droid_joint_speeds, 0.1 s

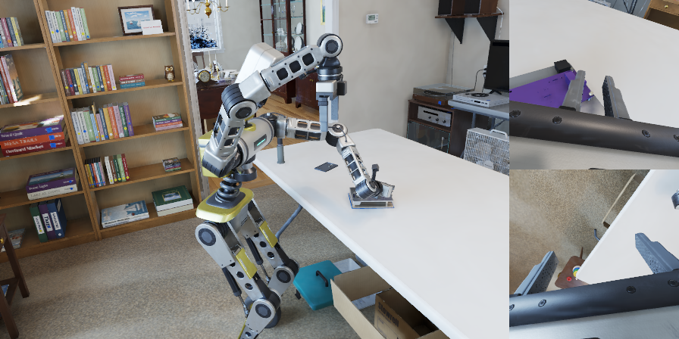R joints 149 24 -126 55 -43 115 -155, 442 -232 1277, 0 1 -100, 0 100 1, 110. L joints 82 18 -121 71 -141 106 130, 557 308 847, 31 90 -30, 94 -35 -8, 26. Torso joints 365. Base. Camera 718 -1309 1580, -41 83 -37, 91 41 -8

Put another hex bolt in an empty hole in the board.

[0.00, 0.00, 0.00, 0.00, 0.00, 0.00, 0.00, 0.00, 0.06, 0.03, 0.01, 0.07, 0.01, 0.04, -0.02, 0.76, 0.000, 0.000, 0.000, 0.00]
